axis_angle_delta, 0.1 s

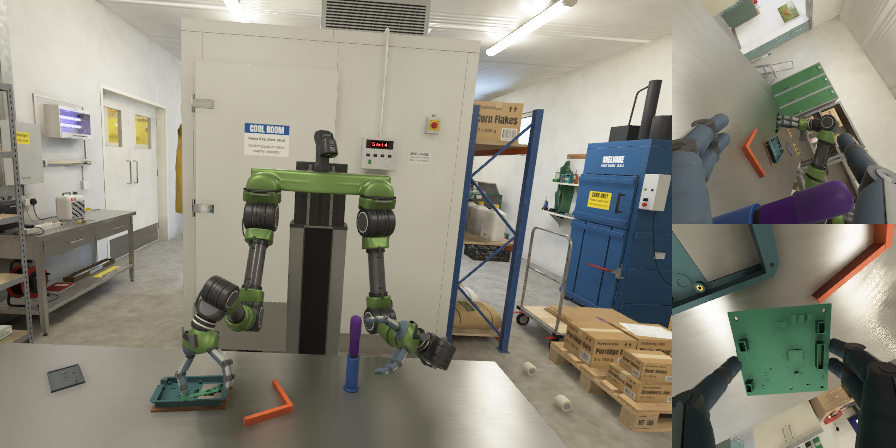R 648 -255 862, 44 27 -86, 4 95 32, 92, tips 0 -55 145, 12 54 147, -12 54 147. L 561 173 949, 50 -87 0, -43 -25 87, 118, tips 0 68 145, 12 -67 146, -12 -67 147. Base. Camera 1473 0 1433, -98 5 -17, 4 100 6

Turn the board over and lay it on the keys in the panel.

right position: -2.5 -2.1 -1.3; rotation: -0.64 0.66 0.39 9.1; gripper: 7.7; thumb: 0.0 0.8 0.1; index: 0.0 -0.8 0.1; middle: 0.0 -0.6 0.0
left position: 0.0 0.0 0.0; gripper: 11.8; thumb: 0.0 0.0 0.0; index: 0.0 0.1 0.0; middle: 0.0 0.1 0.0
base: 0.0 0.0 0.0
